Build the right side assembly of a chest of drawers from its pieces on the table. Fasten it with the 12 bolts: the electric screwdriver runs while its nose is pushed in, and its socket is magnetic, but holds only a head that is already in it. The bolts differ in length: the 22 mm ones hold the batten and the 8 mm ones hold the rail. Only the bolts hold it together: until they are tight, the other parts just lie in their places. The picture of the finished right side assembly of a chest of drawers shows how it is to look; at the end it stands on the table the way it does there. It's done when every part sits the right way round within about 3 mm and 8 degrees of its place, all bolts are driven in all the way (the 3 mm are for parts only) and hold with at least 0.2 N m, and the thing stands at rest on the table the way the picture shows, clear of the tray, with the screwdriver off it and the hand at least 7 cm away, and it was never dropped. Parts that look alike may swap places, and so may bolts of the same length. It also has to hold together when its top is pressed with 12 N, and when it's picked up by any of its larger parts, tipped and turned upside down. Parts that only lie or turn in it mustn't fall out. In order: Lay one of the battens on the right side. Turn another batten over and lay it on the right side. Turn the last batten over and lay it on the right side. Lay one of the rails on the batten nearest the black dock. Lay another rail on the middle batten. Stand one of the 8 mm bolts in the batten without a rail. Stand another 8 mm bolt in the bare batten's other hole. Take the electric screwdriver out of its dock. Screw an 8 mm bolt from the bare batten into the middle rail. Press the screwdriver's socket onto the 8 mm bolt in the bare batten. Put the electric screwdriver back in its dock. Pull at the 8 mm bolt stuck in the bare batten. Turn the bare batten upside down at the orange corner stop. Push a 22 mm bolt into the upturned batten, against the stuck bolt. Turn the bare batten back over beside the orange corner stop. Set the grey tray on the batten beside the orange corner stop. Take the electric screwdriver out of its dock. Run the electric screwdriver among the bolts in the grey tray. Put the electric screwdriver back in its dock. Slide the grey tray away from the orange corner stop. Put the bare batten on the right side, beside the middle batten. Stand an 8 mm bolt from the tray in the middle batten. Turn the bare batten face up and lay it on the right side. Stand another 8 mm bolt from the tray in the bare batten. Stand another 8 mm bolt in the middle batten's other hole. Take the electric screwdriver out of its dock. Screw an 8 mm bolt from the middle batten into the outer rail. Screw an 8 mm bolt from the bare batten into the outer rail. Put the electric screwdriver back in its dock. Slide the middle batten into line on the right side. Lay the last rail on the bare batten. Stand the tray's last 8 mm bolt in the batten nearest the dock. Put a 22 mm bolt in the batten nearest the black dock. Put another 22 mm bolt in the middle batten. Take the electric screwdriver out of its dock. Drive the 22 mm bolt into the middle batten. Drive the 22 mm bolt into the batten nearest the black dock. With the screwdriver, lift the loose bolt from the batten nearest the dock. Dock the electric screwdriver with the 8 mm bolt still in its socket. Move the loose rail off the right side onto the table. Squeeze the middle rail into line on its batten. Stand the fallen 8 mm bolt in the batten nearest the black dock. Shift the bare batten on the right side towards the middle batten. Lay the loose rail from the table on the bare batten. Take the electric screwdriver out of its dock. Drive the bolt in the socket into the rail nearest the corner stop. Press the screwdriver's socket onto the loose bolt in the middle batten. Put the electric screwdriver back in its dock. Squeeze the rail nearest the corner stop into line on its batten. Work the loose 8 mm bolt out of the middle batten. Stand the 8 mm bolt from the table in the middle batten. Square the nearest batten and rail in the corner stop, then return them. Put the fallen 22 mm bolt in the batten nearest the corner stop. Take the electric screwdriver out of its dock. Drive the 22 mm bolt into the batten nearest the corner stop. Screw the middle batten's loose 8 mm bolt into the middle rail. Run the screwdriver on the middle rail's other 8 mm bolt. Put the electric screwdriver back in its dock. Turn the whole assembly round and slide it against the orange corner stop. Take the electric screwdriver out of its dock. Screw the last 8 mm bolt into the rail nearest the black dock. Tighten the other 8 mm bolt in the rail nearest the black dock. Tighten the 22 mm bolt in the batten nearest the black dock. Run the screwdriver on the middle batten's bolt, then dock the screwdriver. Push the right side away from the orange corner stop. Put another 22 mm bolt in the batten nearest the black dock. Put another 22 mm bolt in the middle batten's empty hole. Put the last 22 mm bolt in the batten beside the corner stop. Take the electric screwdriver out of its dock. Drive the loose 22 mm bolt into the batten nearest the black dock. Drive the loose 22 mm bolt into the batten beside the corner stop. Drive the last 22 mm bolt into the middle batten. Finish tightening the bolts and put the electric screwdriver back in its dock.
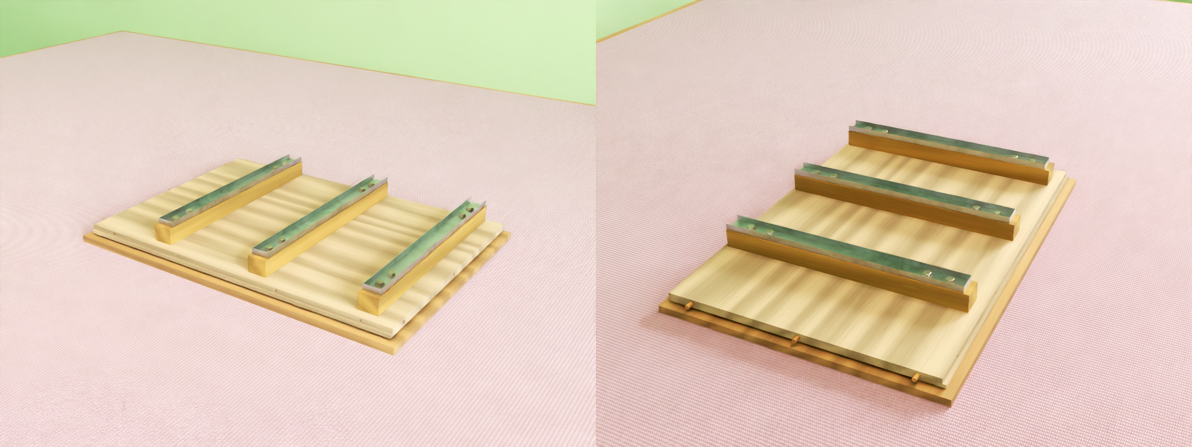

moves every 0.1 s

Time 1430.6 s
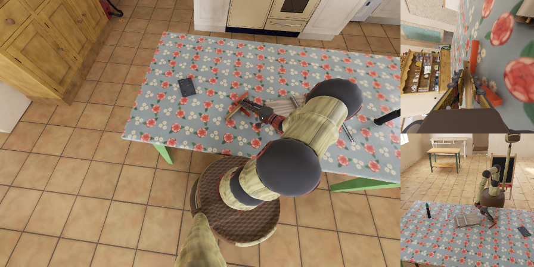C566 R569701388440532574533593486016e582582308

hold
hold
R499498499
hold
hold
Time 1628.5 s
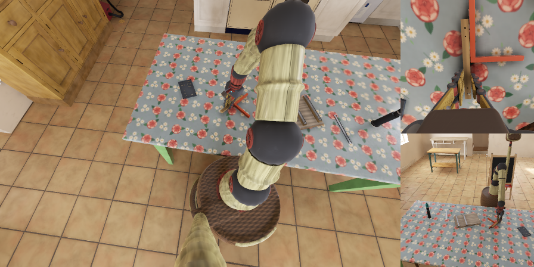C566 R545708390497600497568500427016e545554331

hold
R500500498
R500500498501500499500
hold
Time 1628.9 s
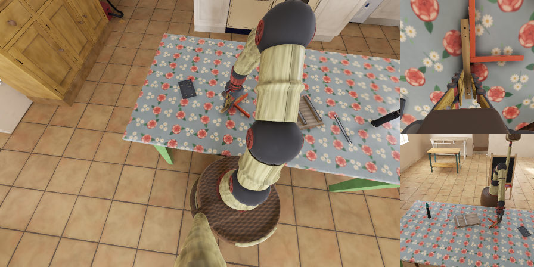C566 R545708390497600497568500427016e545554331

hold
hold
hold
hold
hold
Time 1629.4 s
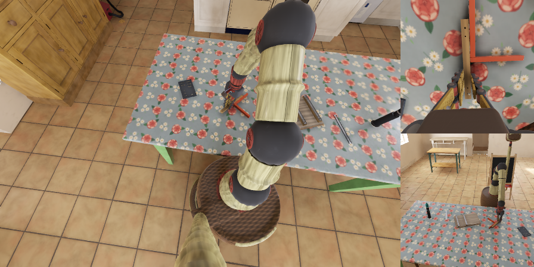C566 R545708390497600497568500427016e545554331

hold
hold
hold
hold
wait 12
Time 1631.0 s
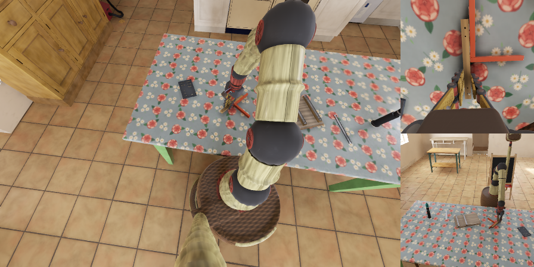C566 R545708390497600497568500427016e545554331

hold
hold
hold
hold
hold
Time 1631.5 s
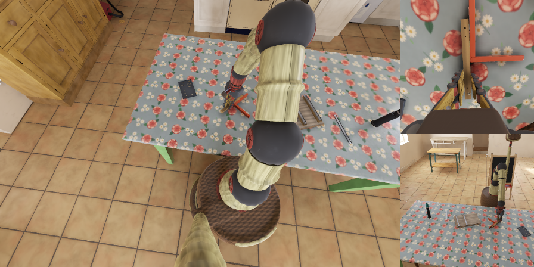C566 R545708390497600497568500427016e545554331

hold
hold
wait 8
R499500498
R499500497500499499500
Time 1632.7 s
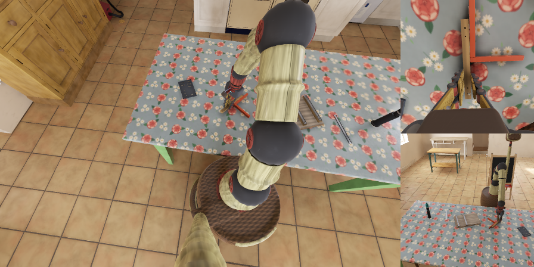C566 R545708390497600497568500427016e544554331

R499500497
hold
hold
hold
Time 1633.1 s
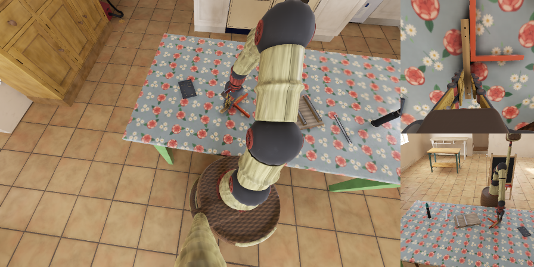C566 R545708390497600497569500427016e544554331

hold
hold
hold
hold
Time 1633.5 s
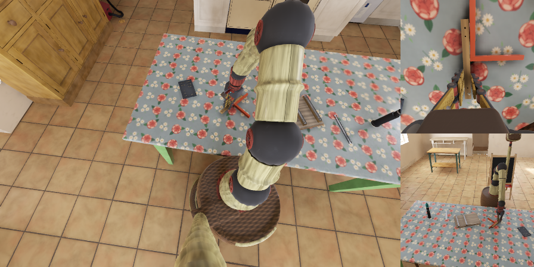C566 R545708390498600497569500427016e544554331

hold
hold
hold
hold
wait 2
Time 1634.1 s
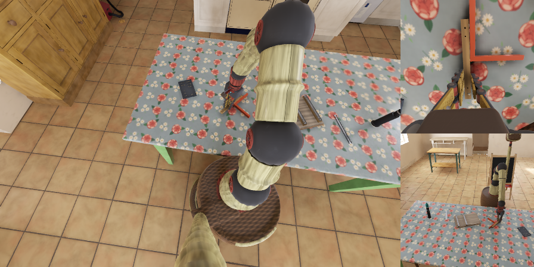C566 R545708390498600497569500427016e544554331

hold
hold
hold
hold
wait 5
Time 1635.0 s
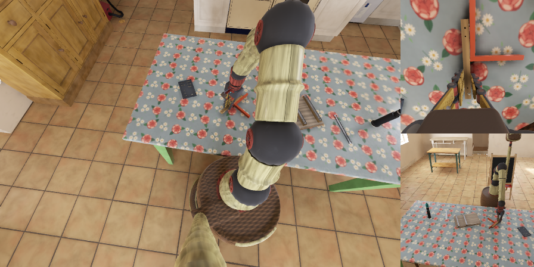C566 R545708390498600497569500427016e544554331

hold
hold
hold
hold
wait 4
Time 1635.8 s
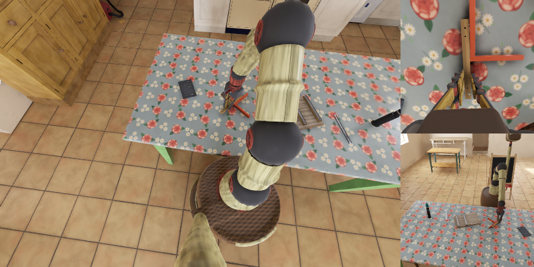C566 R545708390498600497569500427016e544554331

hold
hold
hold
hold
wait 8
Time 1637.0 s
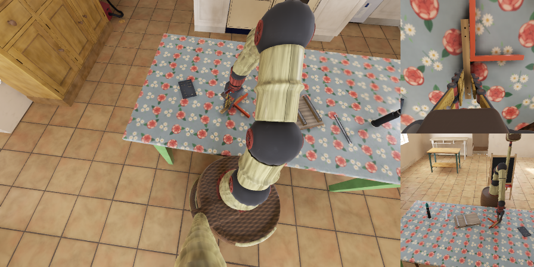C566 R545708390498600497569500427016e544554331

hold
hold
hold
hold
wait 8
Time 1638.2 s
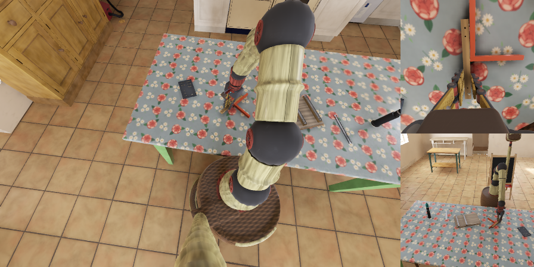C566 R545708390498600497569500427016e544554331

hold
hold
hold
hold
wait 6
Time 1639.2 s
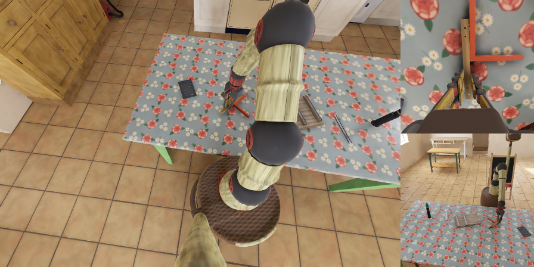C566 R545708390498600497569500427016e544554331

hold
hold
hold
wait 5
R500499499500500501500
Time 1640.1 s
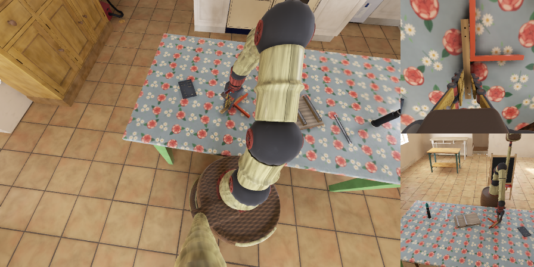C566 R545708390498600497569500427016e544554331

hold
hold
hold
hold
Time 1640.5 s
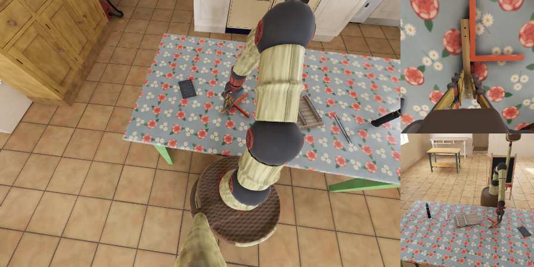C566 R545708390497600497569500427016e544554331

hold
hold
hold
hold
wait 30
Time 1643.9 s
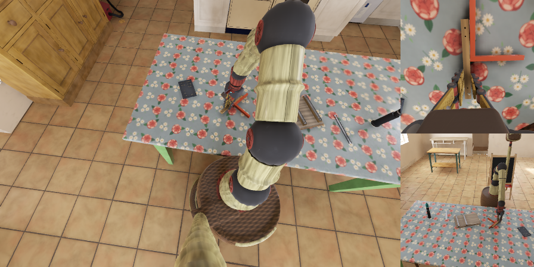C566 R545708390497600497569500427016e544554331

R500499498499500501504
hold
R500499499499500500508
hold
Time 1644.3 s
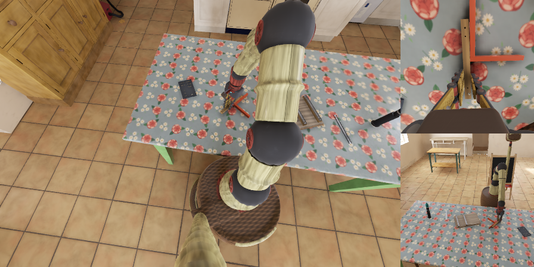C566 R545708390497600497569500427016e544554331

R499499499500501501514
R500499499500500501500
hold
R500498499500500500490
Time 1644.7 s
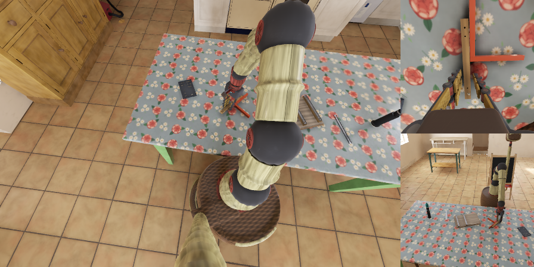C566 R545708390496600497569500427030e545554331

hold
hold
hold
hold
